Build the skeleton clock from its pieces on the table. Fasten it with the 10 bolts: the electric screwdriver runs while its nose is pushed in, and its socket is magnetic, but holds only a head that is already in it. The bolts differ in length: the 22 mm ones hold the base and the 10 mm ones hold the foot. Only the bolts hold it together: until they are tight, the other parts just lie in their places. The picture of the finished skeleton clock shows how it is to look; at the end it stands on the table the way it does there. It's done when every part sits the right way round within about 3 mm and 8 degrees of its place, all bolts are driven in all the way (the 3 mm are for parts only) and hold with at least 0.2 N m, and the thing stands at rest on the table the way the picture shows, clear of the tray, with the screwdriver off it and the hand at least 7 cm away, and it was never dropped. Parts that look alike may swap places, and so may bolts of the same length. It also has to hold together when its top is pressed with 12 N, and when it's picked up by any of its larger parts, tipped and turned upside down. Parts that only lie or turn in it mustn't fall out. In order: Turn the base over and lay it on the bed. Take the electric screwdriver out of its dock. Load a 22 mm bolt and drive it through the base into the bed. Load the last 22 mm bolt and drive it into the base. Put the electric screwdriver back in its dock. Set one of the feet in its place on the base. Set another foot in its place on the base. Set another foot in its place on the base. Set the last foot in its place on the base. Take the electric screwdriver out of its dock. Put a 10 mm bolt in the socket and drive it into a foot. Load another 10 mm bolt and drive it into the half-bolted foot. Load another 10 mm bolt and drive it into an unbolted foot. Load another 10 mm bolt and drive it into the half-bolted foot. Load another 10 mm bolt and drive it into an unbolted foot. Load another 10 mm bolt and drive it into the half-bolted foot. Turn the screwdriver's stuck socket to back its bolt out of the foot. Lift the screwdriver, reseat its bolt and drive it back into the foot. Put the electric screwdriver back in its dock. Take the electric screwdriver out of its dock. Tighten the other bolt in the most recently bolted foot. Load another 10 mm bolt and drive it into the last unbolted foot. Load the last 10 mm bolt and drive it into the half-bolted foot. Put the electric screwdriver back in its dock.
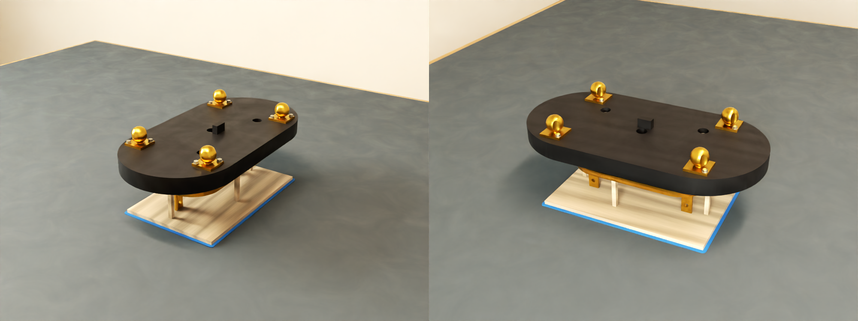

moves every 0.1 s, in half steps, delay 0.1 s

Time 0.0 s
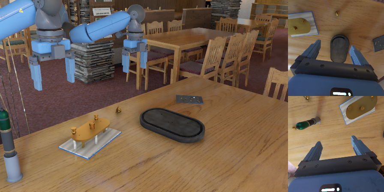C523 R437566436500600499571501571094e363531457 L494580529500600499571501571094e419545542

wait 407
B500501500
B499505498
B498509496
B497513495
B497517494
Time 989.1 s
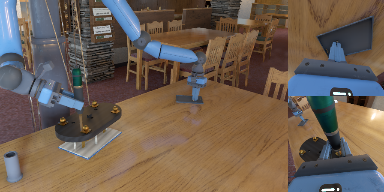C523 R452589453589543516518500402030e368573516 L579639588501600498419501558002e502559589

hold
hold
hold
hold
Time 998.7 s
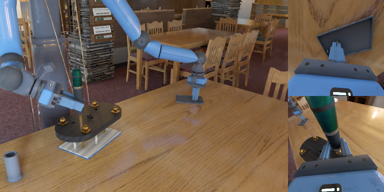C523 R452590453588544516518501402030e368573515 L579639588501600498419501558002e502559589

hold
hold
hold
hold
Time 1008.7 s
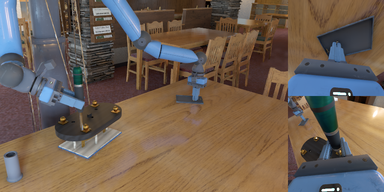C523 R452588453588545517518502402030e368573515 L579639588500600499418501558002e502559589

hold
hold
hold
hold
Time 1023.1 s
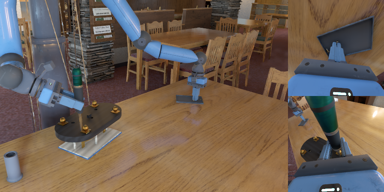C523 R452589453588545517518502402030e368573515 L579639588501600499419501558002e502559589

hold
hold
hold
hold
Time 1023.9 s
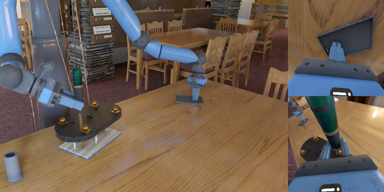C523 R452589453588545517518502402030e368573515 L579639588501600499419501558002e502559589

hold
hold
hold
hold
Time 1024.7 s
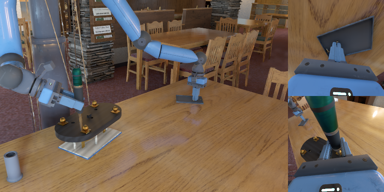C523 R452589453588545517518502402030e368573515 L579639588501600499419501558002e502559589

hold
hold
hold
hold
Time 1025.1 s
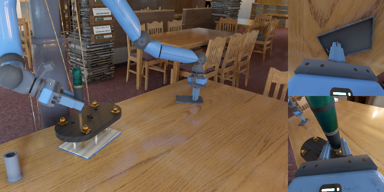C523 R452589453588545517518502402030e368573515 L579639588501600499419501558002e502559589

hold
hold
hold
hold
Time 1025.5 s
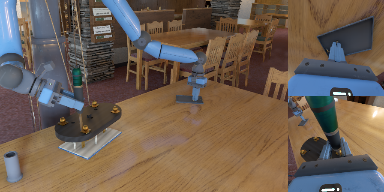C523 R452589453588545517518502402030e368573515 L579639588501600499419501558002e502559589

hold
hold
hold
hold
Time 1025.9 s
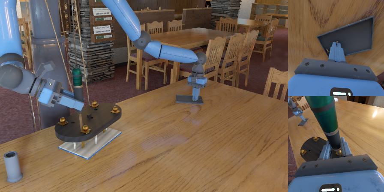C523 R452589453588545517518502402030e368573515 L579639588501600499419501558002e502559589

hold
hold
hold
hold
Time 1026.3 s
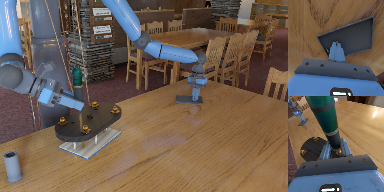C523 R452589453588545517518502402030e368573515 L579639588501600499419501558002e502559589

hold
hold
hold
hold
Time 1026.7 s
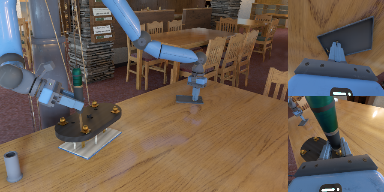C523 R452589453588545517518502402030e368573515 L579639588501600499419501558002e502559589

hold
hold
hold
hold
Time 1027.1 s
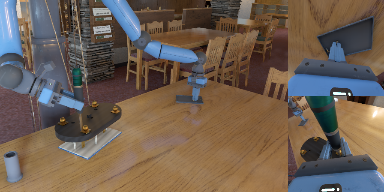C523 R452589453588545517518502402030e368573515 L579639588501600499419501558002e502559589

hold
hold
hold
hold
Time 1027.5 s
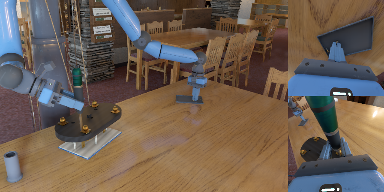C523 R452589453588545517518502402030e368573515 L579639588501600499419501558002e502559589

hold
hold
hold
hold
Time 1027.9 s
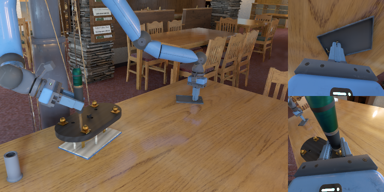C523 R452589453588545517518502402030e368573515 L579639588501600499419501558002e502559589

hold
hold
hold
hold
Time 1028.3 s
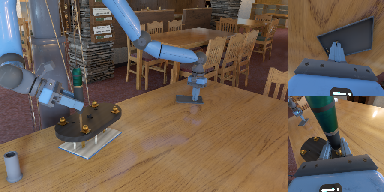C523 R452589453588545517518502402030e368573515 L579639588501600499419501558002e502559589

hold
hold
hold
hold
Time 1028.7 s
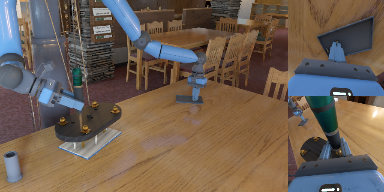C523 R452589453588545517518502402030e368573515 L579639588501600499419501558002e502559589

hold
hold
hold
hold
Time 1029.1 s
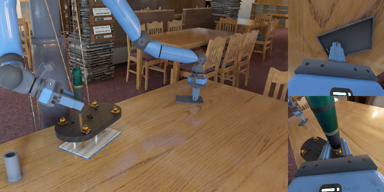C523 R452589453588545517518502402030e368573515 L579639588501600499419501558002e502559589

hold
hold
hold
hold
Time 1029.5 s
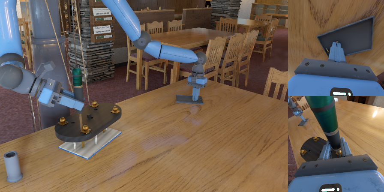C523 R452589453588545517518502402030e368573515 L579639588501600499419501558002e502559589

hold
hold
hold
hold
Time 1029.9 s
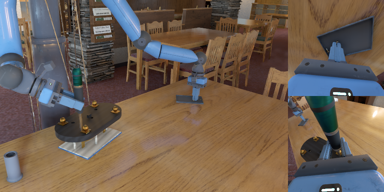C523 R452589453588545517518502402030e368573515 L579639588501600499419501558002e502559589

hold
hold
hold
hold
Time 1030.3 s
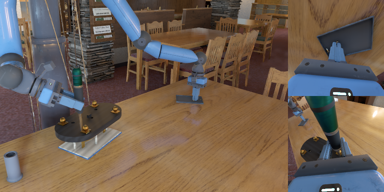C523 R452589453588545517518502402030e368573515 L579639588501600499419501558002e502559589

hold
hold
hold
hold
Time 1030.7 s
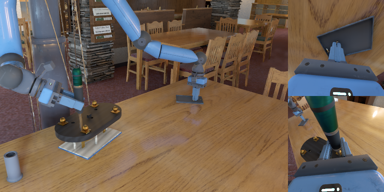C523 R452589453588545517518502402030e368573515 L579639588501600499419501558002e502559589

hold
hold
hold
hold
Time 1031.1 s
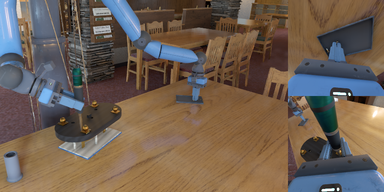C523 R452589453588545517518502402030e368573515 L579639588501600499419501558002e502559589

hold
R502496498
hold
R504496497
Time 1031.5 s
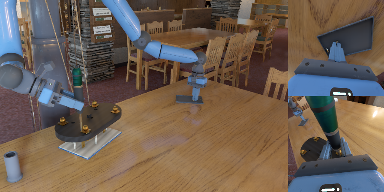C523 R452589453588545517518502402030e368573515 L579639588501600499419501558002e502559589

R503496495
hold
hold
hold
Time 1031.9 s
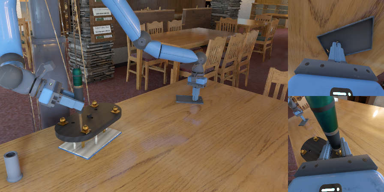C523 R452589453588545517518503402030e368573515 L579639588501600499419501558002e502559589

hold
hold
hold
hold
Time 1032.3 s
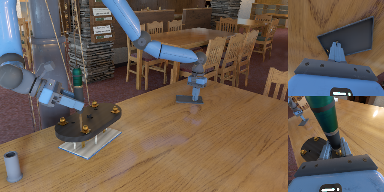C523 R452589453588545517518503402030e368573515 L579639588501600499419501558002e502559589

hold
hold
hold
hold
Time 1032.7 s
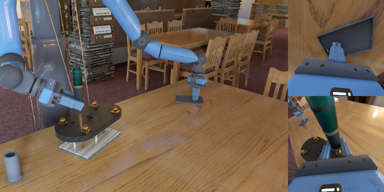C523 R452589453588545517518503402030e368573515 L579639588501600499419501558002e502559589

hold
hold
hold
hold
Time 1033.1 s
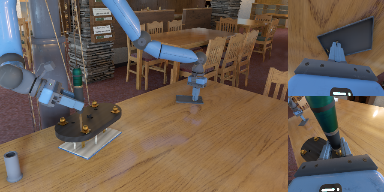C523 R452589453588545517518503402030e368573515 L579639588501600499419501558002e502559589

hold
hold
hold
hold
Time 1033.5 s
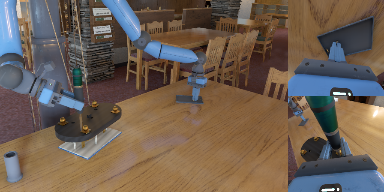C523 R452589453588545517518503402030e368573515 L579639588501600499419501558002e502559589

hold
hold
hold
hold
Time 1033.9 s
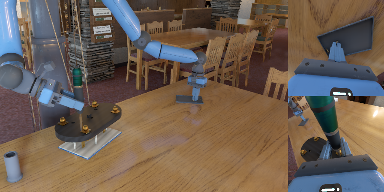C523 R452589453588545517518503402030e368573515 L579639588501600499419501558002e502559589

hold
hold
hold
hold
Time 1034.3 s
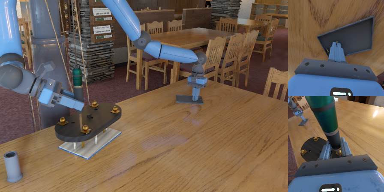C523 R452589453588545517518503402030e368573515 L579639588501600499419501558002e502559589

hold
hold
hold
hold
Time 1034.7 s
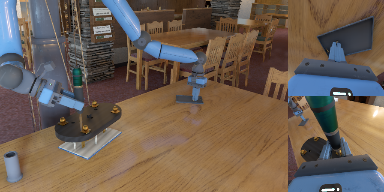C523 R452589453588545517518503402030e368573515 L579639588501600499419501558002e502559589

hold
hold
hold
hold
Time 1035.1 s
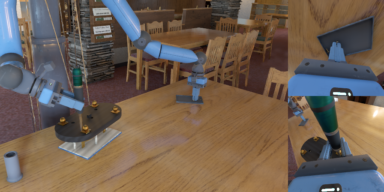C523 R452589453588545517518503402030e368573515 L579639588501600499419501558002e502559589

hold
hold
hold
hold
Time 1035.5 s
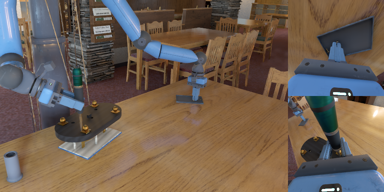C523 R452589453588545517518503402030e368573515 L579639588501600499419501558002e502559589

hold
hold
hold
hold
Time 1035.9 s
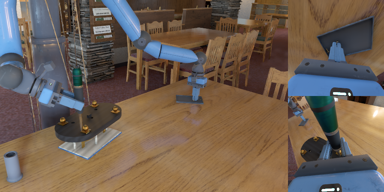C523 R452589453588545517518503402030e368573515 L579639588501600499419501558002e502559589

hold
hold
hold
hold
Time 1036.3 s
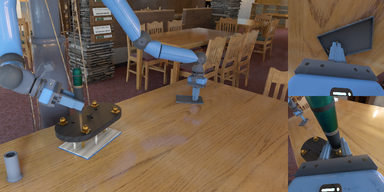C523 R452589453588545517518503402030e368573515 L579639588501600499419501558002e502559589

hold
hold
hold
hold
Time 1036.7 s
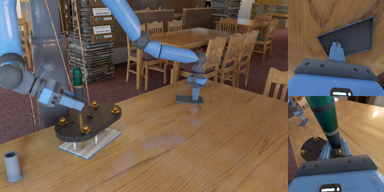C523 R452589453588545517518503402030e368573515 L579639588501600499419501558002e502559589

hold
hold
hold
hold
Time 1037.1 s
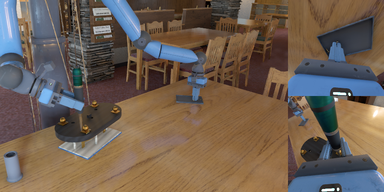C523 R452589453588545517518503402030e368573515 L579639588501600499419501558002e502559589

hold
hold
hold
hold
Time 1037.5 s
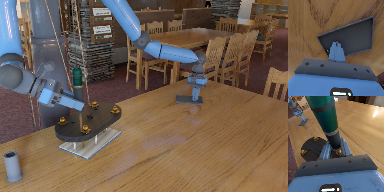C523 R452589453588545517518503402030e368573515 L579639588501600499419501558002e502559589

hold
hold
hold
hold
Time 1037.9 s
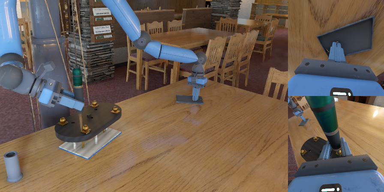C523 R452589453588545517518503402030e368573515 L579639588501600499419501558002e502559589

hold
hold
hold
hold
